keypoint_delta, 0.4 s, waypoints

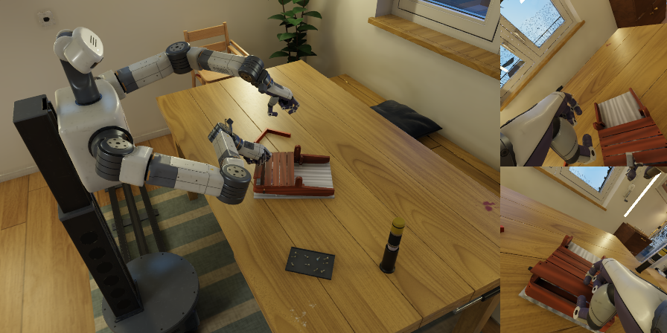R -28 948 1185, 18 97 13, 98 -17 -10, 12, tips 17 28 107, 18 65 107, 7 45 62, -10 43 56, -22 42 51. L 70 744 1208, 0 100 0, -99 0 -17, 25, tips 17 -19 106, 17 -74 107, 6 -44 74, -10 -41 66, -21 -39 59. Base. Camera 1037, -4 63 78, 100 7 0

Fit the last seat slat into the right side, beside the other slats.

R501513493511495512488499515t500509496i501491495m500500500r500500500l500500500 Lt500500500i500500500m500500500r500500500l500500500 B500500500
